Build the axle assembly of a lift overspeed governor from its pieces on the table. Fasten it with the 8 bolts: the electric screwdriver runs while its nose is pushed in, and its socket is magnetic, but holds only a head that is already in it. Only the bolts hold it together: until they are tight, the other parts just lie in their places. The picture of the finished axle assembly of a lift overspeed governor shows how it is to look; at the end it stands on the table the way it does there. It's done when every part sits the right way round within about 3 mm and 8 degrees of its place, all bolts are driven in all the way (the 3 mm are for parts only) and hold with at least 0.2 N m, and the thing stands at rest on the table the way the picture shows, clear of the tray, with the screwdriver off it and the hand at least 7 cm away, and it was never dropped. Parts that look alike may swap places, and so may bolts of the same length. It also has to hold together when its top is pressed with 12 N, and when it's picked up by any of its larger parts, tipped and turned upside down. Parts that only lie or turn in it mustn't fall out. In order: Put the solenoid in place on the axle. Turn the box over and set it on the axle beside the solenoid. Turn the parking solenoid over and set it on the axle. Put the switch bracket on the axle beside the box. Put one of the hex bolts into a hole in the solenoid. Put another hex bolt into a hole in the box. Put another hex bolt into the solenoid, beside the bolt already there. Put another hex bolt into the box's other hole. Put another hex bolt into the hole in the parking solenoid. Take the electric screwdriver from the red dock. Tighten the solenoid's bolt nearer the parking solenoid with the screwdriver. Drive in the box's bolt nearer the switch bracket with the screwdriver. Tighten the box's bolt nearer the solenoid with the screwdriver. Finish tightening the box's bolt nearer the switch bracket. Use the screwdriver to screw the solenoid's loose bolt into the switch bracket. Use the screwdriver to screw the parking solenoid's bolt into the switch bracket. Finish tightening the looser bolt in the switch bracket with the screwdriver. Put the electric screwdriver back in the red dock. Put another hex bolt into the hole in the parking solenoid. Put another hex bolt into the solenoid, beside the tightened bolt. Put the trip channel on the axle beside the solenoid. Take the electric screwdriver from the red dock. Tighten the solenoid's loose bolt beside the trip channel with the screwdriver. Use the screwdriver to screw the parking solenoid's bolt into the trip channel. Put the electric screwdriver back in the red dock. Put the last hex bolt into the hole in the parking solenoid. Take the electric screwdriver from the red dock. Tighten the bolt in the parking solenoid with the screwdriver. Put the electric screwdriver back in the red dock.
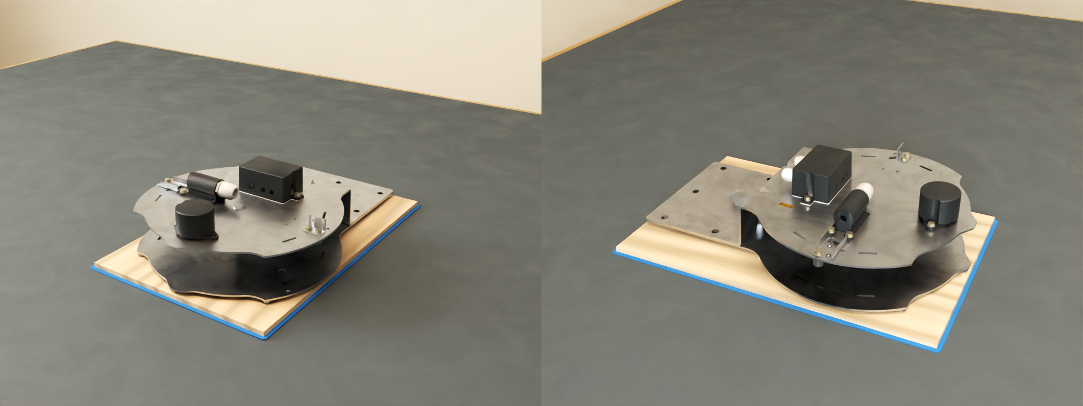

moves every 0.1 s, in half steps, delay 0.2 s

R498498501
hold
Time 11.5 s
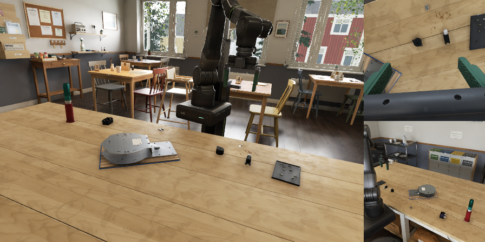C520 R562542474499600500584501445110e549441555

R499500503
R499500503
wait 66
R498500501500500500491
R502508499
R504518495500498500460
R509534491502496499460
R511548487502494499460
R517566481501494497465
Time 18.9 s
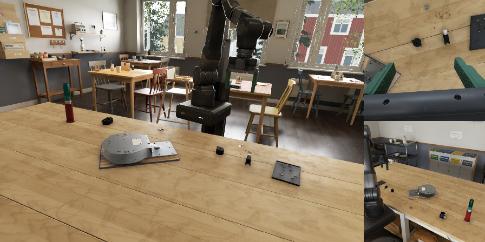C520 R563544473499600500584501445087e550442554

R521578477503492496500
R522586474504490498500
R523590471504490498500
R524592473504490498500
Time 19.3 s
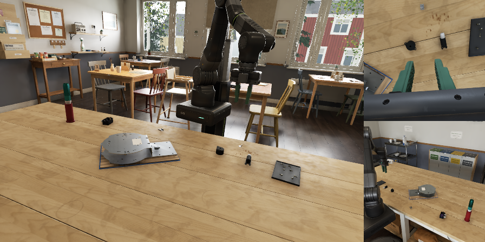C520 R567557469501600502586501450034e554446543

R523590471501490497500
R524590473501490497500
R524588473504490498500
R523584476504492498500
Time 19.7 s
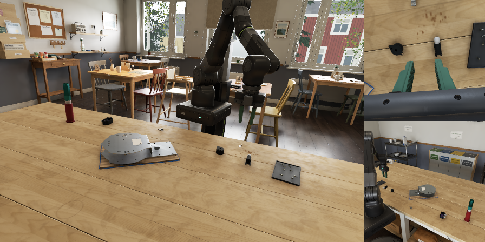C520 R572577462502600505590501457034e561456527

R519578480501492497500
R514568488501494497500
R509560491
R505546497
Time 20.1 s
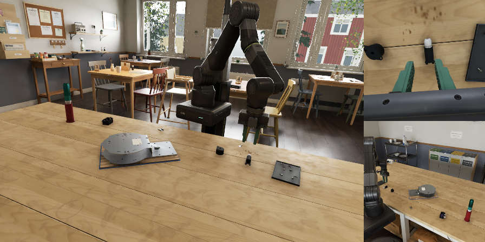C520 R577596457502600508593501463034e568468514

R503532501
R501520502
R500512500
hold
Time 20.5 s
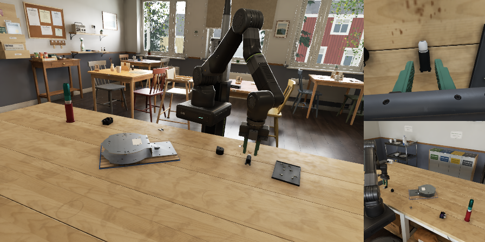C520 R579607456503600509593500464034e570475508

R499500503
hold
hold
hold
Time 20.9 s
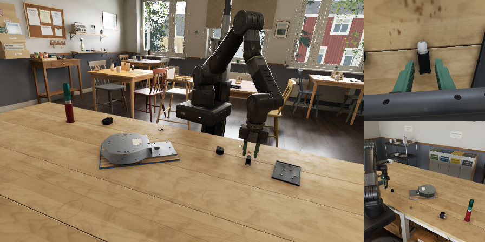C520 R579609455503600508593500464034e571476507

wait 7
R499502503
R498508505
R498516505
R498520505498498501500
R499520503
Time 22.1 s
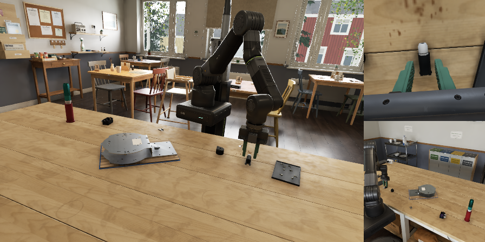C520 R579610456503600508593500464034e571476506

R499514503500500500500
hold
hold
R499498503500500500466
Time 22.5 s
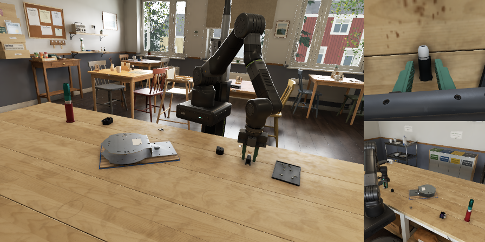C520 R578614456503600508593501464034e572479505

hold
hold
hold
hold
hold
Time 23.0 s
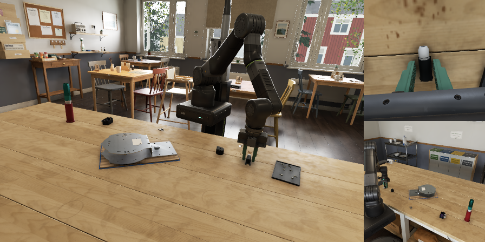C520 R578614456503600508593501464019e572479505

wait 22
R500496500
R500490500
R495482503
R489474504
R475468505500508500500
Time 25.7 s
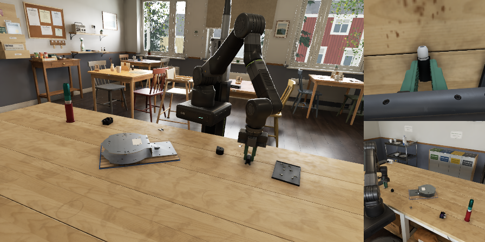C520 R579613456503600508593501464018e572479505

R460464506500520500500
R441466509500534500500
R423470510500544500500
R410476511500552500500
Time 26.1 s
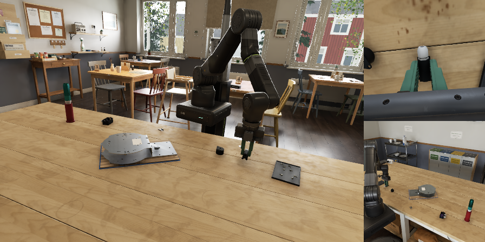C520 R573607457503600508591501458018e568474507

R401478511500556500500
R395480512500556500500
R391480514500556500500
R392480511498556501500
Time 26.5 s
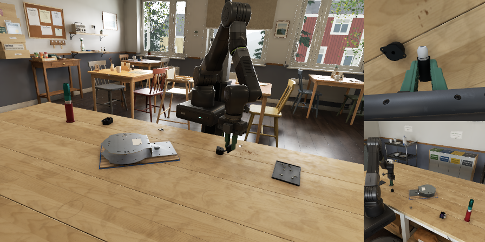C520 R555602459506600506569500428018e555468510

R395484512499556503500
R396484514501556502500
R396484514500556500500
R393484513500556500500
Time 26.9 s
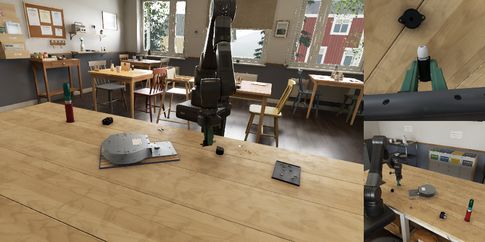C520 R532598461508600503533500406018e541464512

R395486512501556502500
R394488510501556502500
R394490510498556501500
R393490513498556501500
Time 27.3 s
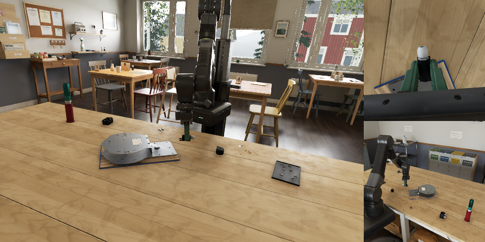C520 R509595463509600500491500400018e528462514

R393488513498558501500
R394490510500558500500
R394492510500556500500
R395496512501556502500
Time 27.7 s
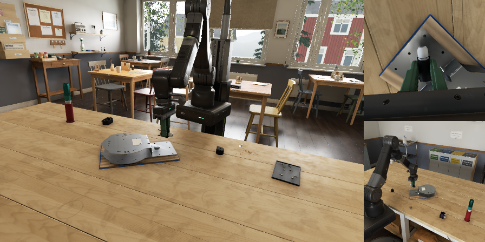C520 R486593466508600495451500413018e515463517

R395496512501556502500
R401498511501554502500
R412502510498550501500
R430508509498540501500
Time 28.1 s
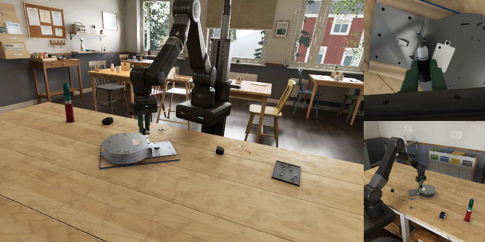C520 R463592468505600493419500441018e504466519

R449516507500526500500
R469518506501514502500
R486518503
R496514502
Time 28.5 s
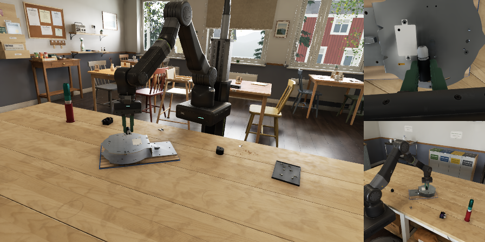C520 R447594469503600492405500468018e495470519

R501512502
R501506502
hold
hold
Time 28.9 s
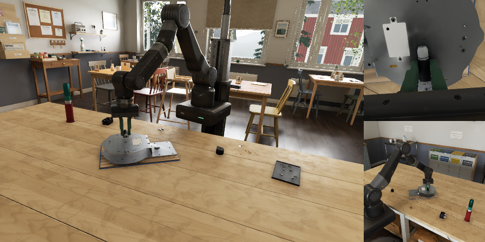C520 R445598470502600492405499470018e493473517

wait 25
R499500503
R498500501
R497502499498502501500
R496502500
hold
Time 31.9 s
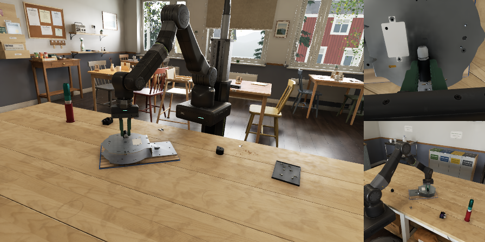C520 R445598470502600492405499470018e493473517

R498500501
hold
hold
hold
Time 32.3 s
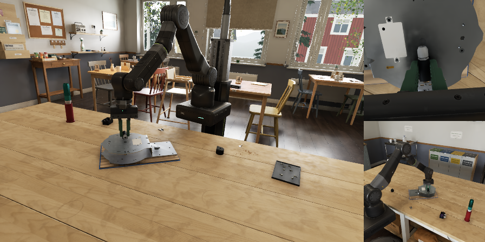C520 R444599469502600491404499471018e492473517

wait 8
R501502502498500501500
R501506502
R501506502
hold
R501500502
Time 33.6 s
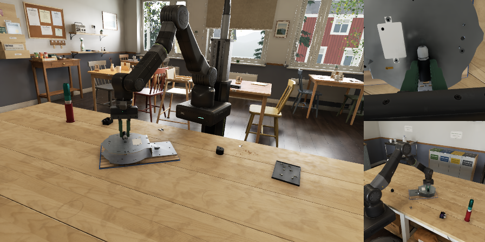C520 R444600469501600491404498471018e492474517

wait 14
R501500502500500500515
R501500502500500500508
hold
hold
hold
hold
hold
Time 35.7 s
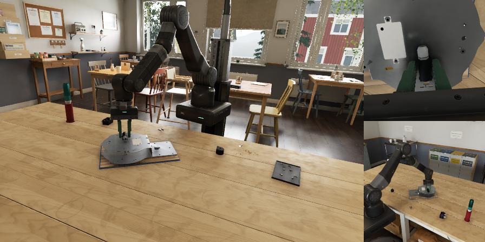C520 R444600470501600491404499471033e492474517

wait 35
R501492502
R501486502
R498480508
R493476516
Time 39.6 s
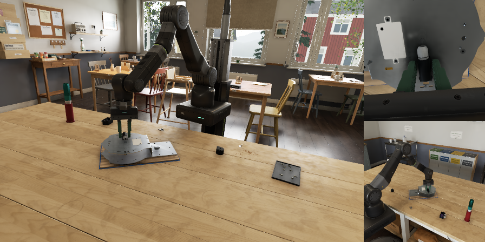C520 R444600470501600491404499471026e492474517

R485474531500494500500
R477474545500488500500
R466480562500480500500
R458486573500472500523
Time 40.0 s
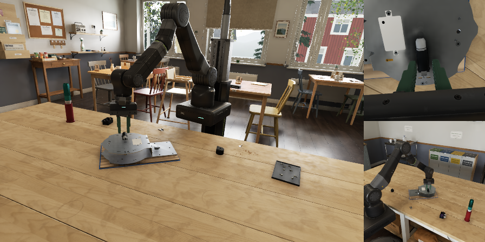C520 R442595473501600491405498469026e492471520

R452492583500470500500
R451496589502472499540
R452496591502472499540
R451494589503472501540
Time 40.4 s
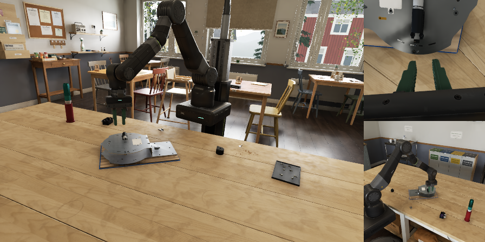C520 R433592488503600491412498452027e487467529

R449494590501472502533
R450494591500472500522
R448494592500472500500
R450496591503472501500
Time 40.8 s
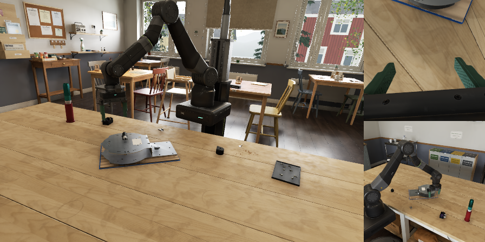C520 R422592507505600493424499435100e479467538

R450496591503472501500
R451496589502474499500
R452496588500474500500
R456496581501474502500
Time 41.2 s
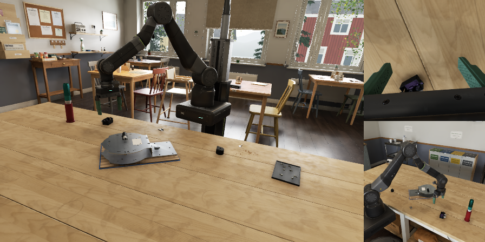C520 R411591527507600494439500420110e472468547

R462494569501478502500
R473496554502484499500
R482498537502490499500
R489498522501494502500
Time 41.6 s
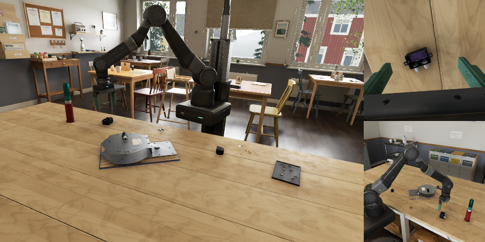C520 R401590544508600496455500411110e466470556

R497498511501496502500
hold
hold
hold
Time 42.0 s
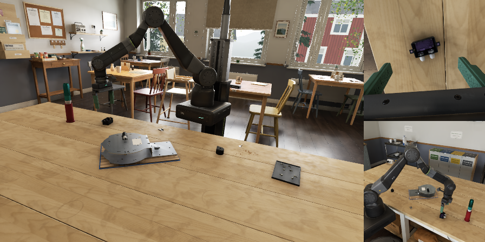C520 R398590550508600497460500408110e463471558

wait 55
R503498501500498500500
R502498499499492498500
R500500500497480499494
R500502500497468499500
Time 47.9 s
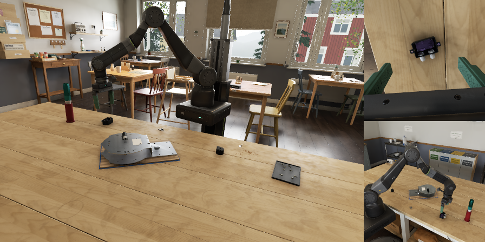C520 R398590550509600497461501408110e463471558

R501504502495456498480
R500504500494446497500
R500506500493438495479
R500508500491434496500
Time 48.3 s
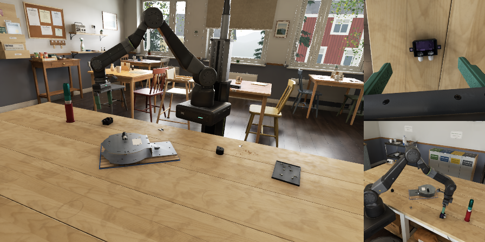C520 R398591550511599497483499402105e462472558

R498506501488432495500
R500504500486432496500
R500506500486434496500
R499506503486434496500
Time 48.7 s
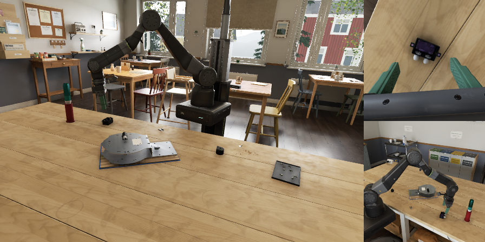C520 R397592550516599496530491405084e459476558

R498506501485432497500
R500508500485432497500
R500506500483434498500
R498506501483434498500
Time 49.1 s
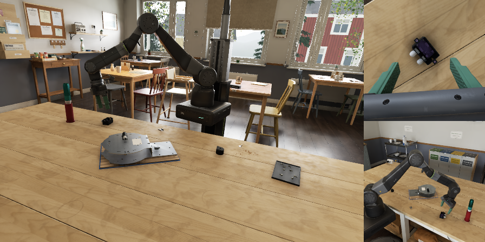C520 R396594550522597495572481433084e456479558

R498506501480434497500
R500506500480434497500
R500506500480434497500
R500506500478434498500
